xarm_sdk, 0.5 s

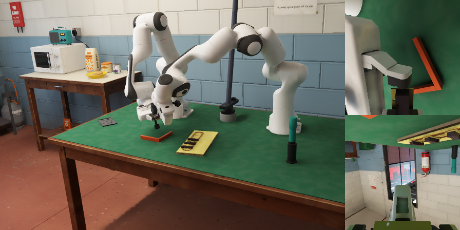R 457 -194 139, 54 83 -11, -83 55 7, 80. L 464 -184 148, -37 -45 -81, 42 70 -58, 12. Camera 1935 900 729, -79 -54 -30, -54 84 -7
right.set_servo_cartesian([457.0, -193.6, 138.9, 147.1, 82.5, -156.0])
right.set_gripper_position(847)
left.set_servo_cartesian([463.6, -184.4, 147.7, -144.8, -4.3, 146.4])
left.set_gripper_position(131)

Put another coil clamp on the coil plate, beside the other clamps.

right.set_servo_cartesian([439.7, -227.1, 142.4, 147.1, 82.5, -156.0])
left.set_servo_cartesian([463.5, -184.4, 147.6, -144.8, -4.3, 146.4])
left.set_gripper_position(5)
